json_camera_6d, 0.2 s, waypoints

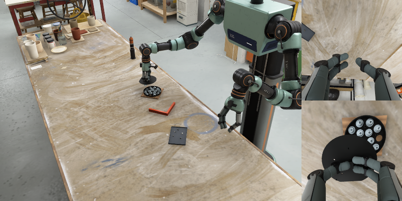R -23 -145 2033, 6 82 57, -32 55 -77, 4, tips 0 -12 130, 12 9 130, -12 10 131. L 345 120 1289, -21 92 33, 61 39 -69, 17, tips 0 18 146, 12 -16 146, -12 -16 146. Base. Camera 1108, -6 -82 -57
{"right": {"position": [-0.023, -0.145, 2.033], "rotation": [0.945, 0.136, -0.299, -0.322, 0.553, -0.768], "gripper": 0.004, "thumb": [0.000, -0.012, 0.130], "index": [0.012, 0.009, 0.130], "middle": [-0.012, 0.010, 0.131]}, "left": {"position": [0.345, 0.120, 1.289], "rotation": [0.764, -0.051, 0.643, 0.609, 0.387, -0.692], "gripper": 0.017, "thumb": [0.000, 0.018, 0.146], "index": [0.012, -0.016, 0.146], "middle": [-0.012, -0.016, 0.146]}, "base": [0.000, 0.000, 0.000]}

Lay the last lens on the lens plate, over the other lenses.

{"right": {"position": [-0.012, -0.126, 2.021], "rotation": [0.946, 0.130, -0.297, -0.317, 0.566, -0.761], "gripper": 0.000, "thumb": [0.000, -0.009, 0.129], "index": [0.012, 0.007, 0.129], "middle": [-0.012, 0.007, 0.130]}, "left": {"position": [0.345, 0.121, 1.289], "rotation": [0.764, -0.052, 0.643, 0.609, 0.388, -0.692], "gripper": 0.017, "thumb": [0.000, 0.018, 0.146], "index": [0.012, -0.015, 0.146], "middle": [-0.012, -0.016, 0.146]}, "base": [0.000, 0.000, 0.000]}
